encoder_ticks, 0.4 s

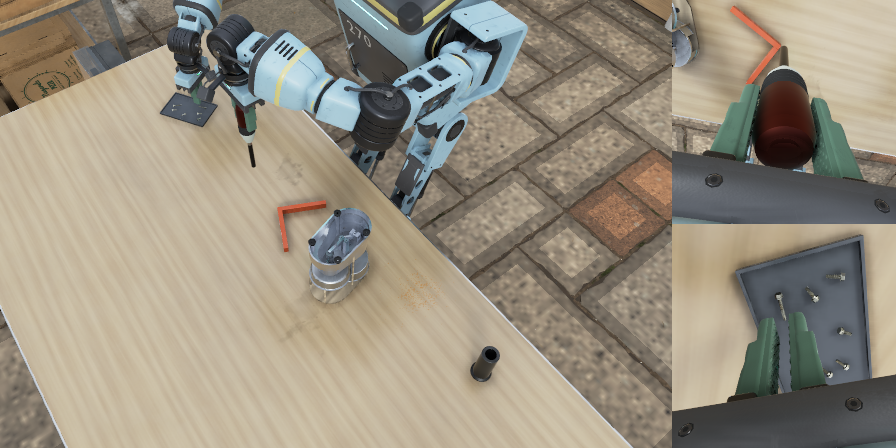R joints 72 66 -82 98 -108 69 -86, 420 -412 45, 0 0 -100, 87 50 0, 10. L joints 118 17 -83 83 100 -102 68, 494 53 390, 0 0 -100, 0 -100 0, 37. Torso joints 480. Base. Camera 878 887 1327, -33 -44 -83, -80 60 0
2862,2801,1117,3159,824,2832,1070,10,3390,2238,1104,2989,3186,889,2817,37,480,0,0,2048

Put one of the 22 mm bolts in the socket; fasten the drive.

2846,2789,1112,3141,814,2813,1070,10,3391,2237,1104,2990,3186,889,2818,27,480,0,0,2048
